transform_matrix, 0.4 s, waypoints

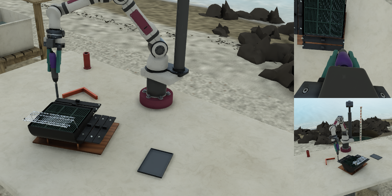R 413 -251 240, 24 10 -97, 43 -90 1, 29. Camera 1178 902 839, -68 -55 -49, -64 77 1
matrix: 0.871 0.429 0.239 0.413 0.417 -0.903 0.102 -0.251 0.260 0.011 -0.966 0.240; gripper: 0.029

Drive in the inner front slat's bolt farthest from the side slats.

matrix: 0.871 0.429 0.239 0.413 0.417 -0.903 0.102 -0.251 0.260 0.011 -0.966 0.258; gripper: 0.000
